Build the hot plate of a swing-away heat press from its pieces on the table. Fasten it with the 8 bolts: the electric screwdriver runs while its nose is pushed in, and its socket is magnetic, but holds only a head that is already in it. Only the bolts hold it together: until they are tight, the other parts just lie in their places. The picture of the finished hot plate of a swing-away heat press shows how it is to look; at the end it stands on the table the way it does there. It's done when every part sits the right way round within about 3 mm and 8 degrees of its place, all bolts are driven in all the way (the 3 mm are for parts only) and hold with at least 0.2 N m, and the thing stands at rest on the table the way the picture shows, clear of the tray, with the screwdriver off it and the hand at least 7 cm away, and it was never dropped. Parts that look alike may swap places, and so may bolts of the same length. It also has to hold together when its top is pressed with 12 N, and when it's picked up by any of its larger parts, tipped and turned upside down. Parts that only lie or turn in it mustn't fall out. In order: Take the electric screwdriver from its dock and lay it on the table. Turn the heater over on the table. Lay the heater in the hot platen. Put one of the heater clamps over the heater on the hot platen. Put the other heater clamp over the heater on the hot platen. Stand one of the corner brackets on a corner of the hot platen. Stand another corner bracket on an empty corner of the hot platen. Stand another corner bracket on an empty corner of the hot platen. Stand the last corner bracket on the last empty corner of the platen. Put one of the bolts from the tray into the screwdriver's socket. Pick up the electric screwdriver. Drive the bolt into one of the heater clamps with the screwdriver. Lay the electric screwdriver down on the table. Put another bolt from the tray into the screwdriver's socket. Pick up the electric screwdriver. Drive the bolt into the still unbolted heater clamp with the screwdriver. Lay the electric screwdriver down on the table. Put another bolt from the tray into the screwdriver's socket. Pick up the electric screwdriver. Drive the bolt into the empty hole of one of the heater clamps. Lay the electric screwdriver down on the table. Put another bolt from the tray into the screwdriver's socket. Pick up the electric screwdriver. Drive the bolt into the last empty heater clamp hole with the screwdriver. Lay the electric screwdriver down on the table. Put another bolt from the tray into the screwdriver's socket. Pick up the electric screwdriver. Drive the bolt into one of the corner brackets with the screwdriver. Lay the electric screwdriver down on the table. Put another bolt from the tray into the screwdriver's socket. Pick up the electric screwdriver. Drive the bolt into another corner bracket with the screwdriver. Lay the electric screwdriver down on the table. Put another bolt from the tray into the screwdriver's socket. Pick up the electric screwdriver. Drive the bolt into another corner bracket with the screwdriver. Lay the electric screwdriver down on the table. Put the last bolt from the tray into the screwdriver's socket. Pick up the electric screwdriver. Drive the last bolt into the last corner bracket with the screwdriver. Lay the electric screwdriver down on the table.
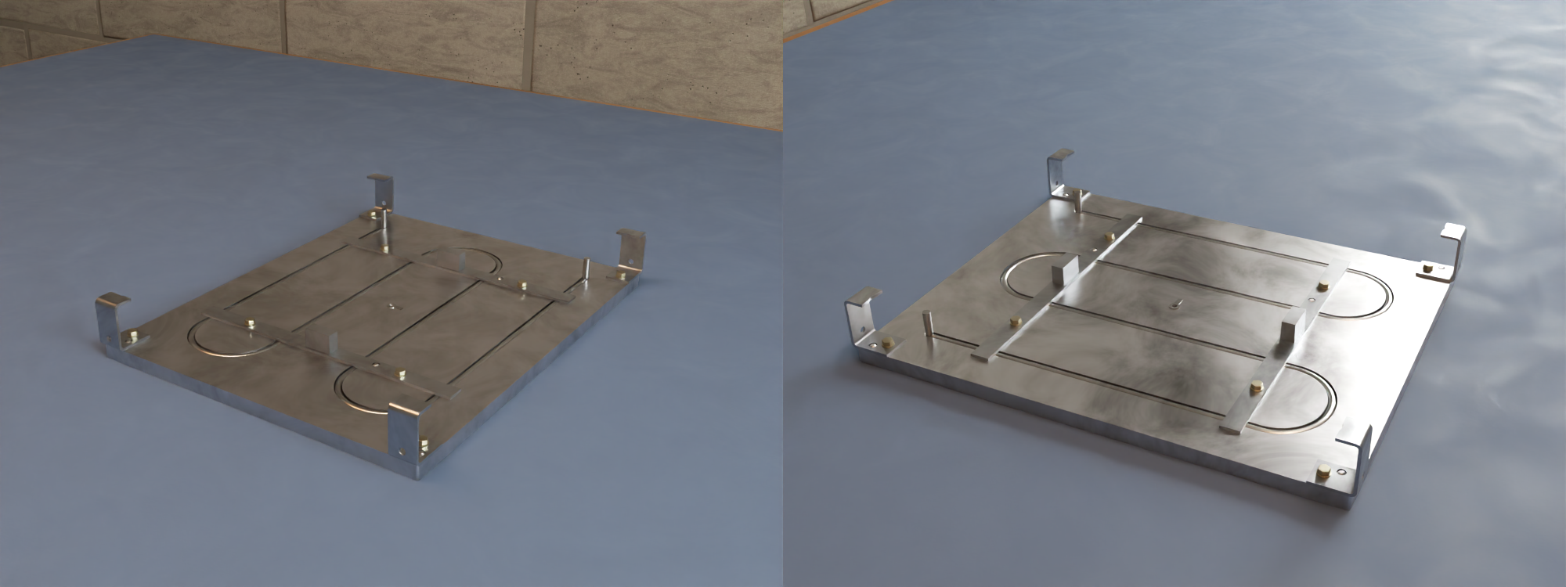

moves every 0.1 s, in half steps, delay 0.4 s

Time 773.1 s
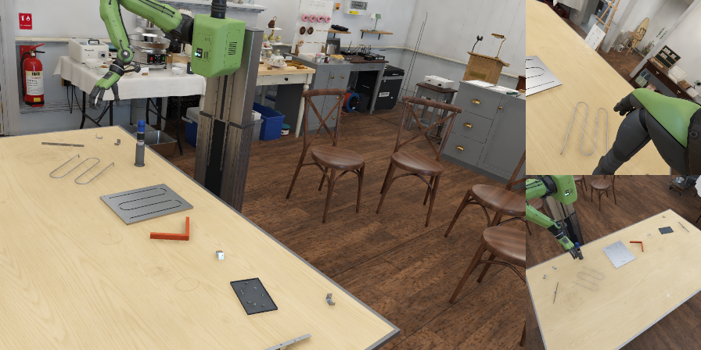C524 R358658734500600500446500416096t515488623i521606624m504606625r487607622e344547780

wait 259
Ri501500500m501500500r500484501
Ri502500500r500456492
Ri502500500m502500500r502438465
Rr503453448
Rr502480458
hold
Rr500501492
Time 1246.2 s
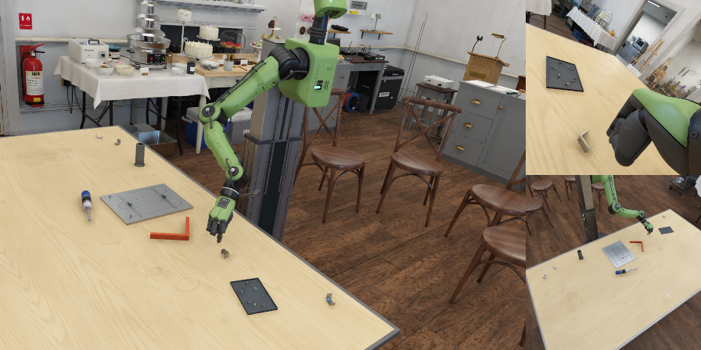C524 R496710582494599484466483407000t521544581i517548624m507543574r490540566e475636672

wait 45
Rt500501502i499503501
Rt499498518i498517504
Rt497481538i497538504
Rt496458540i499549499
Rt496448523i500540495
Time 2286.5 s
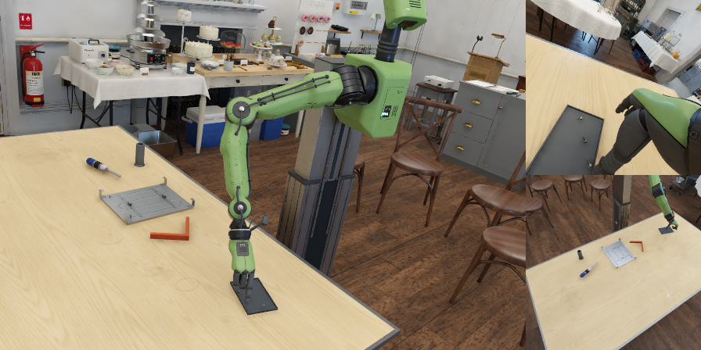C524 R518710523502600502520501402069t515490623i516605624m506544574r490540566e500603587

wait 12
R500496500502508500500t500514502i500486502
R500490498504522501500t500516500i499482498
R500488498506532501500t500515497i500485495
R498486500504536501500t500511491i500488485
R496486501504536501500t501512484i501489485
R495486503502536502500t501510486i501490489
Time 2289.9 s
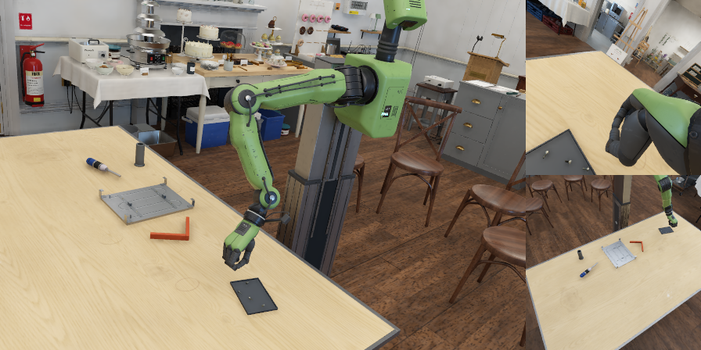C524 R513698527500600492435494424000t518538604i519554605m506544573r490540565e500590576

R507500495500498500500 B489500511
R522500488498494500500 B474499526
R540498480496490499500 B459499541
R548498480496488499500 B453498547
R539500486496492499500 B456498544
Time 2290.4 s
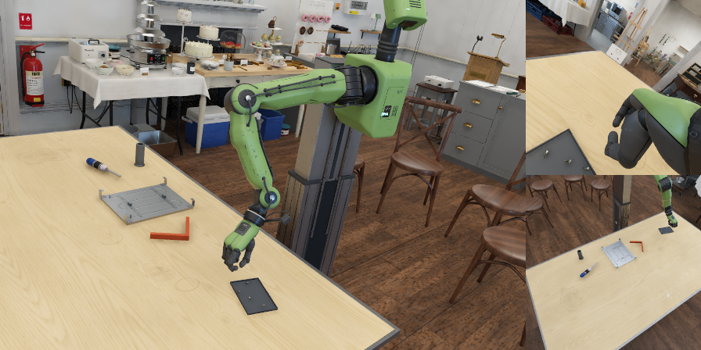C524 R513698527500600492435494424003t517534606i518560608m506544574r490540566e500590576

R516500491 B468499532
R482500499502504500500 B484500514
R456500509504510501500
R453500514504512501500
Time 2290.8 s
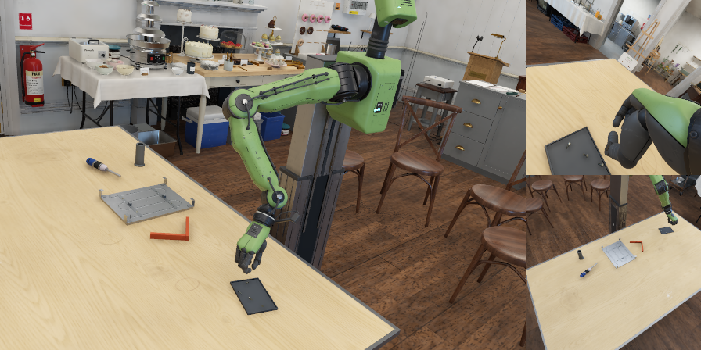C524 R524699527501600490448492415003t517534606i518560608m506544574r490540566e498598584

R465500514502510500500
R480498513
R490500509
hold
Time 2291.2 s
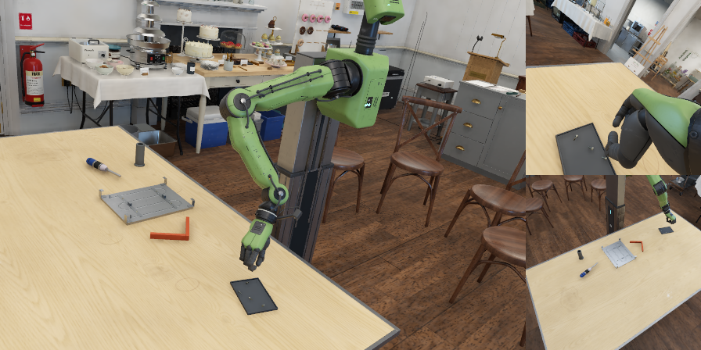C524 R524698530502600491452493413003t517534606i518560608m506544574r490540566e498595583

hold
hold
hold
hold
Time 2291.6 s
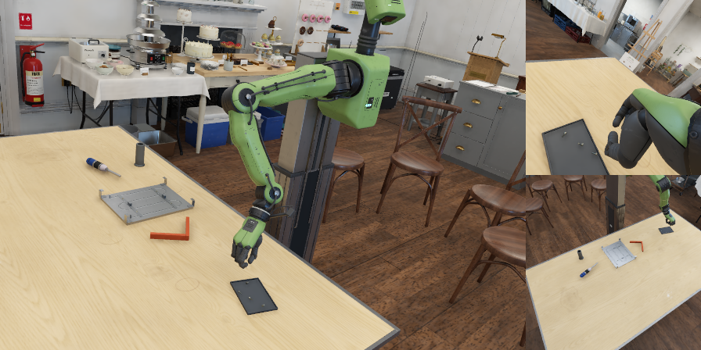C524 R519698532501600492448493415003t517534606i518560608m506544574r490540566e499591579

hold
R500506500e500506500
R500522500e500522500
R500536500e500536500
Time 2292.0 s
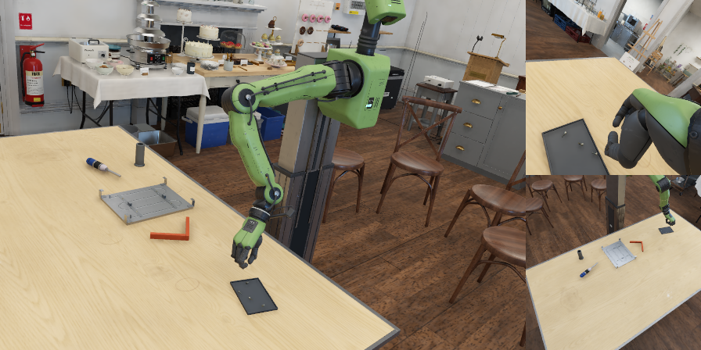C524 R519699532501600492448493415003t517534606i518560608m506544574r490540566e498591580

R500542500e501540496
R502536500e503534496
R502520500
hold
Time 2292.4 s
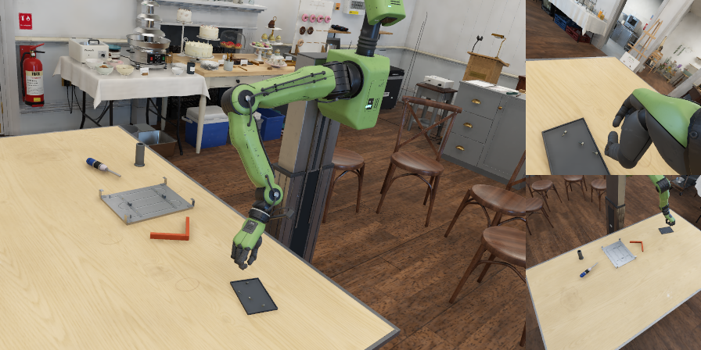C524 R519700532501600492448493415003t517534606i518560608m506544574r490540566e498593580

hold
hold
hold
hold
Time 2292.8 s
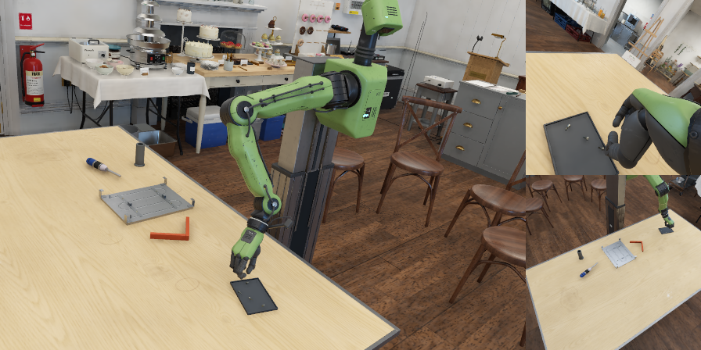C524 R519708532501600492448494415003t517534606i518560608m506544574r490540566e498600580

hold
hold
hold
hold
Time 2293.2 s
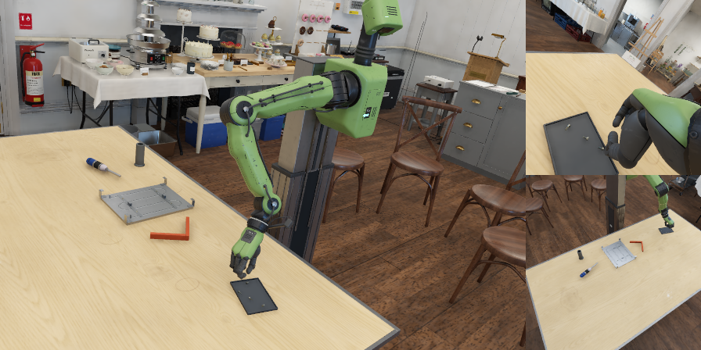C524 R519707532501600492448493415003t517534606i518560608m506544574r490540566e498600580

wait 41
R498502498
R493508491498500502500
R493518485497502506500
R496534485499502506500
R504546489501500504500
R514548492504500503500
R521540496504500503500
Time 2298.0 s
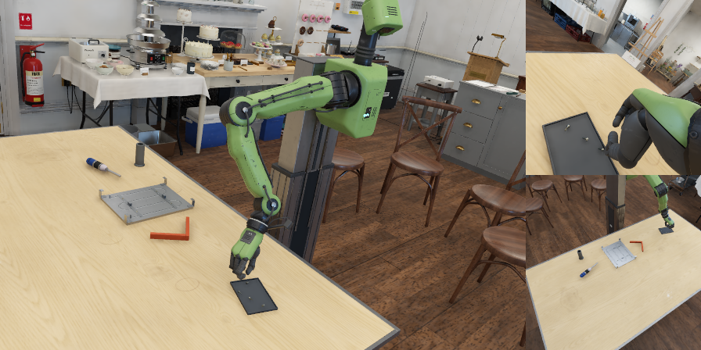C524 R519708531500600491448493415003t517534606i518560608m506544574r490540566e498602582

R520530499504498501500
R518522501
R514516500502498500500
R510512500
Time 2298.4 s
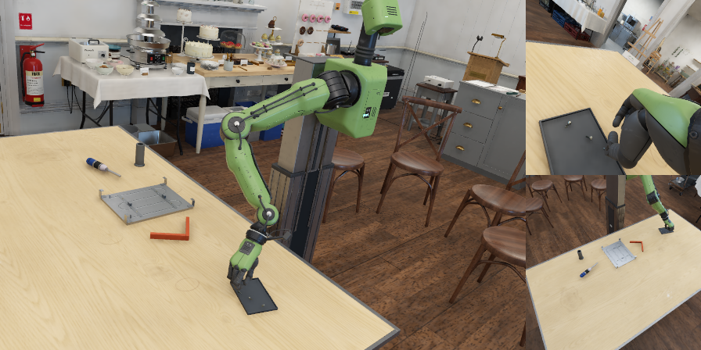C524 R519717529497600492448492415003t517534606i518560608m506544574r490540566e498620595

R504506499500500500500
hold
hold
hold
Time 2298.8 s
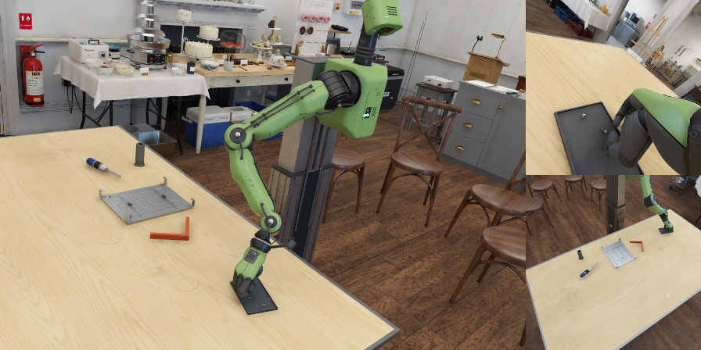C524 R523722529497600495449494414003t517534606i518560608m506544574r490540566e502629598

hold
hold
hold
hold
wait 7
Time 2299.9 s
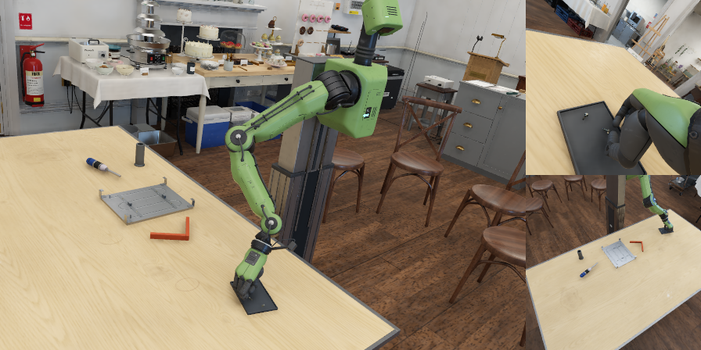C524 R523723529497600495449494414003t517534606i518560608m506544574r490540566e503630599

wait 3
R502500498500496500500
R505502495502486500500
R505504493502478500500
R503506494502478500500
R503508496502484502500
R505508497502492500500
R508506499
hold
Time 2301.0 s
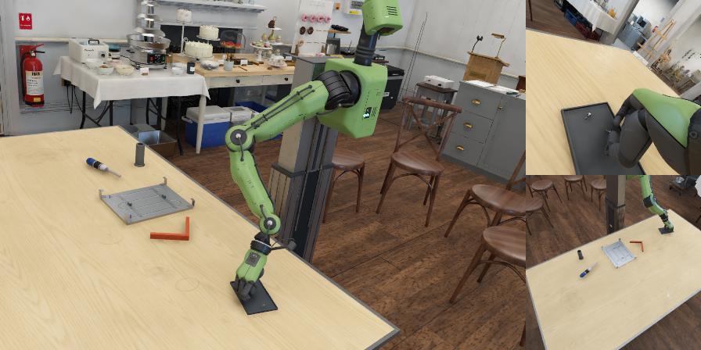C524 R524723528497600496456495410003t517534606i518560608m506544574r490540566e502629598

hold
hold
R500500498
hold
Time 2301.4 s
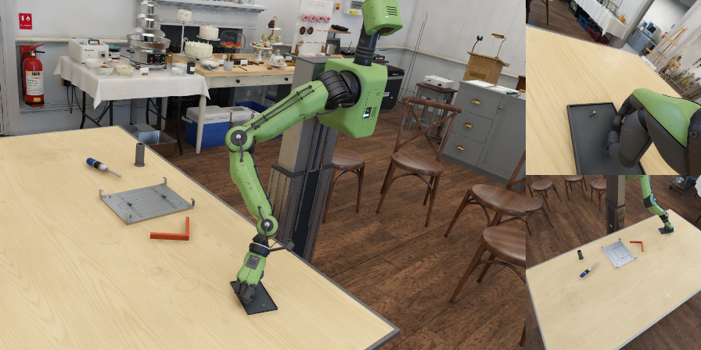C524 R525725528497600497463496407003t517534606i518560608m506544574r490540566e503630599

R500500500
hold
R500504500
R500504500
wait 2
Ri500501500
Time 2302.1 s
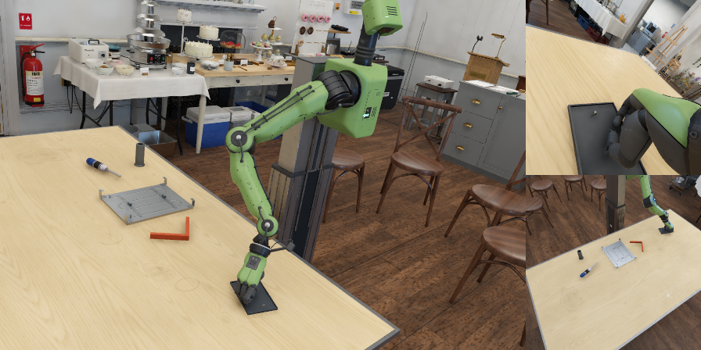C524 R525725528497600497463496407003t517534606i518560608m506544574r490540566e503630599

Rt500499500
hold
Rt500504500i500495500
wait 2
Rt500502500i500495500
Ri501495500
Rt500501500
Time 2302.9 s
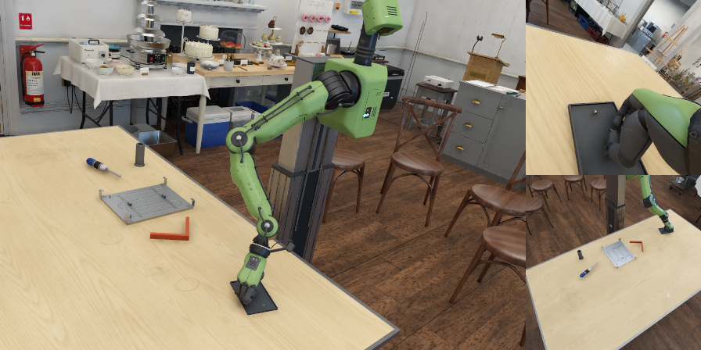C524 R525726528497600497463496407002t517535606i518559608m506544574r490540566e503631599

Rt500503500i500498500
Rt500500499
Rt500503498i500497498m500500497r500500497
hold
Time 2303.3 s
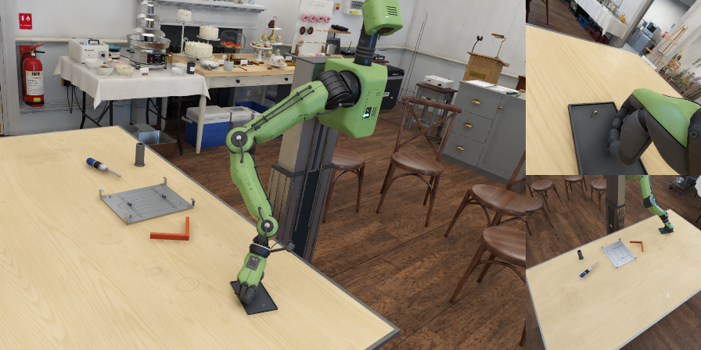C524 R525726528497600497463496407000t517539606i519553608m506544574r490540566e503631599

Ri501496498m500500497r500500497
R500498500m500500497r500500497
R500494502m500500497r500500497
R500488500m500500497r500500497
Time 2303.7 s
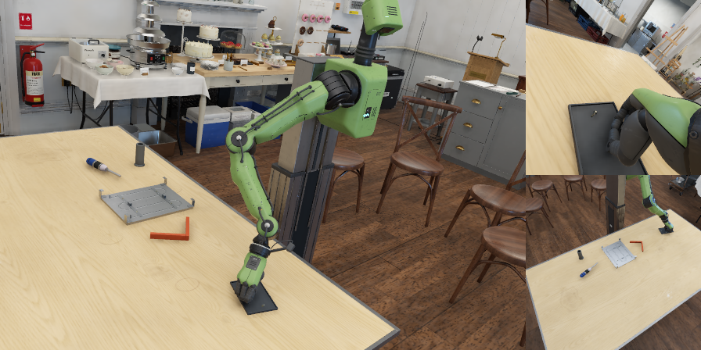C524 R525726528497600497463496407000t517539606i519552608m506544573r490540566e503631599

R500486500498500500500m500500497r500500497
R500486500m500500497r500501498
R500488502m500500497
R500492500t501504499m500501498r500501499
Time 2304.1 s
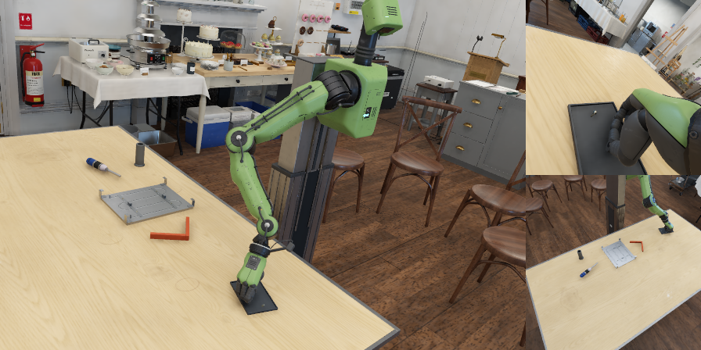C524 R525725528497600497463496407000t517539606i520551608m507544569r490540561e503630599

Rr500501499
Rr500501499
Rt501503498
hold
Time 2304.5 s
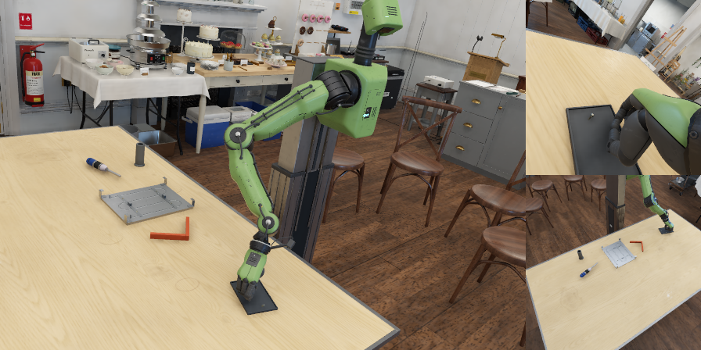C524 R525722528498600496463495407000t517539606i520551608m507544565r490541558e501627598

hold
hold
hold
hold
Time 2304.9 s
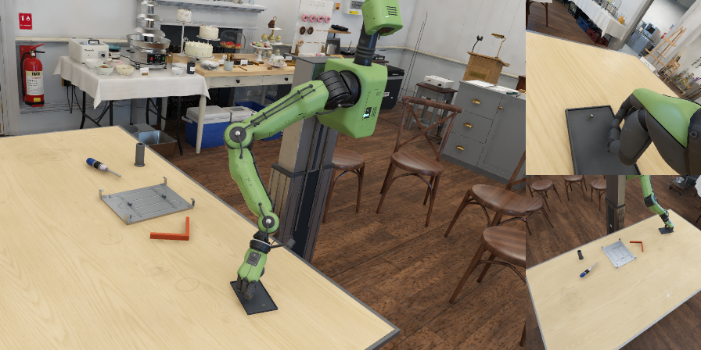C524 R525722528498600496463495407000t518539606i519552608m507545564r490542557e501627597

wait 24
Rt501503499
hold
R500490500
R500476500i501496497e498476498
R500460500e502462502
R500454500e504456503
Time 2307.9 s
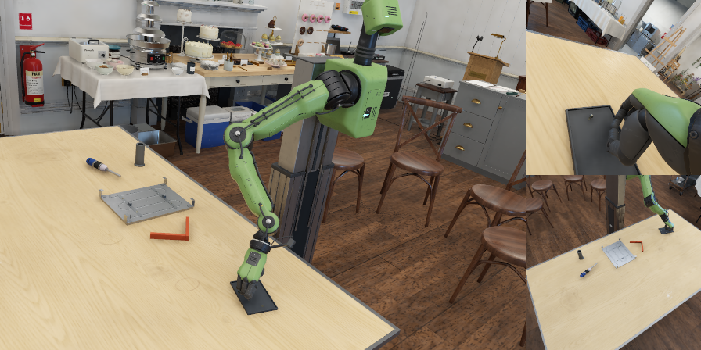C524 R525722528498600496463495407000t518539606i520551608m507545564r490542557e501627597

R502458500i500496497e502460502
R502470500
hold
hold
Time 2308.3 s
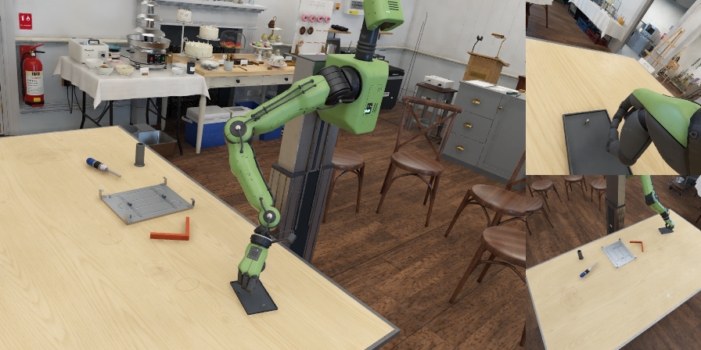C524 R524716528497600496463495407000t518539606i520551608m507545564r490542557e501622597

hold
hold
hold
hold
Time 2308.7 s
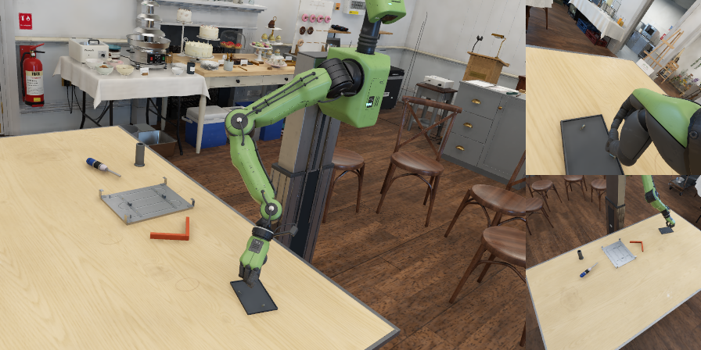C524 R525711528498600495463495407000t518539606i519551608m507545564r490542557e501616597

R500498498500500502500
R511496484497498504500
R526492466497498506500
R540494444496506511500
R545498427498516514500
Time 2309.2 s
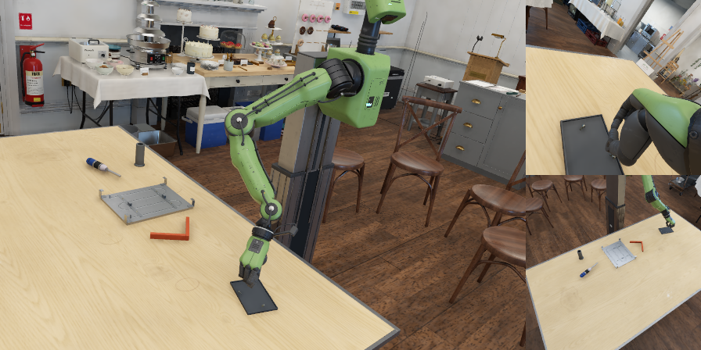C524 R525711528498600495463495407000t518539606i519551608m507545564r490542557e501616597

R538508429502522511500
R524514445505522507500
R509510471505514505500
Rt500503499
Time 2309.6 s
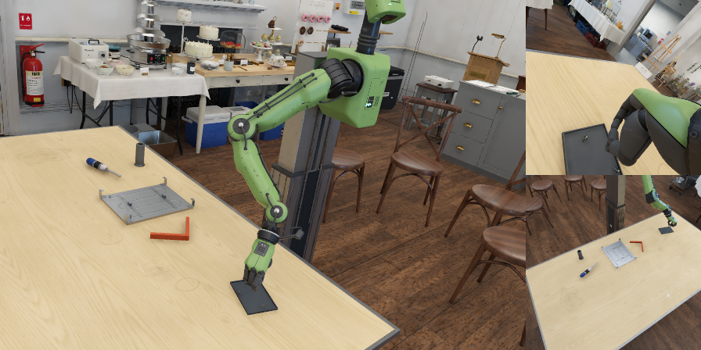C524 R529710521493600493462491408000t518539606i519551608m507545564r490542557e505622596

R496496499
hold
hold
hold
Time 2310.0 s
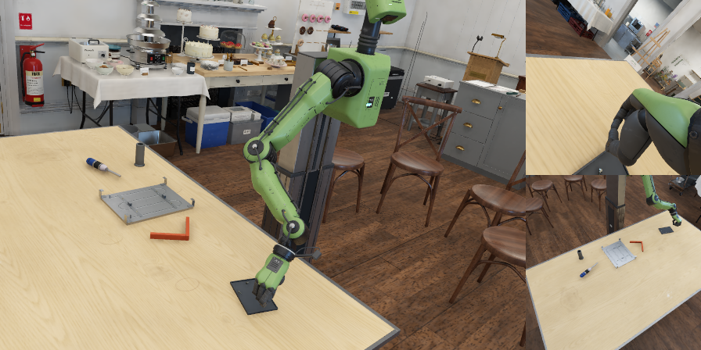C524 R534713510486599498451491414000t518539606i519551608m507545564r490542557e520635591

B497500500
B493500500
B487500500
B482500500
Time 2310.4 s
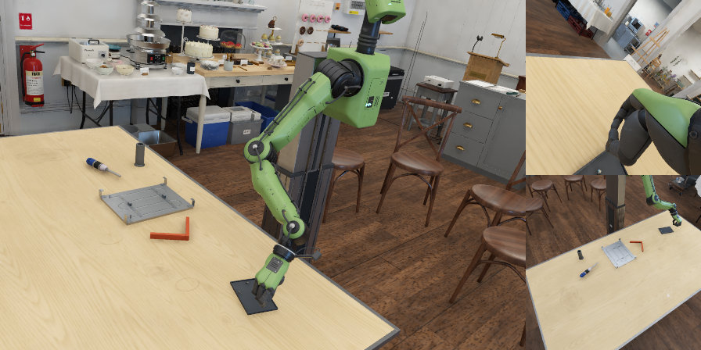C524 R534713510486599498451491414000t518539606i519551608m507545564r490542557e520634590

B477500501
R502500502 B472500501
R502500500 B466500501
B461500501
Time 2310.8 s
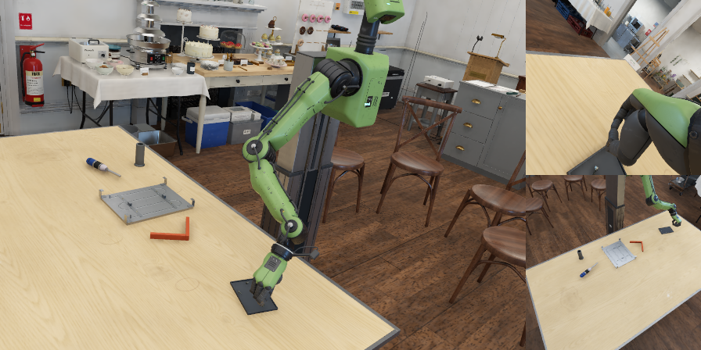C524 R532713512486599498450491414000t518539606i519551608m507545564r490542557e518634593

B457500501
R498498502 B453500500
B448500499
R498500502 B444500498
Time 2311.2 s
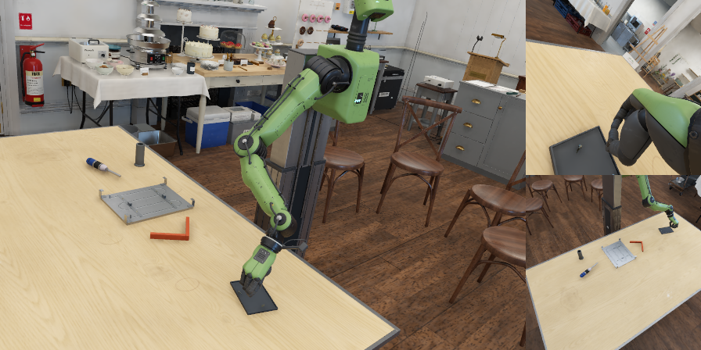C524 R524713520486599498450491414000t518539606i519551608m507545564r490542557e510635602

R495500503 B441500498
R495498503500502500500 B438500498
B434500498
R500498500 B431500498
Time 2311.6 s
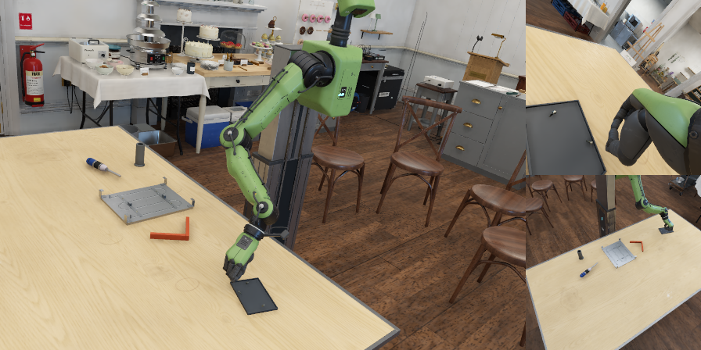C524 R510713535486599498450491414000t518539606i519551608m507545564r490542557e497635616

R498500502 B429500497
B427500496
R496500501 B425500496
B424500497
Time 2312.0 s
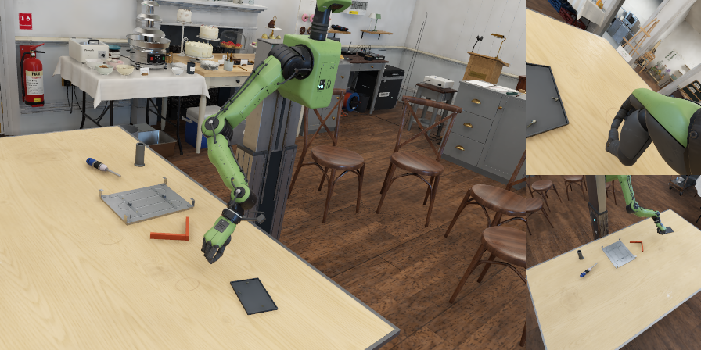C524 R492713555485599498448491415000t518539606i519551608m507545564r490542557e480634636

B422500496
B422500496
R500498502 B422500496
B422500496
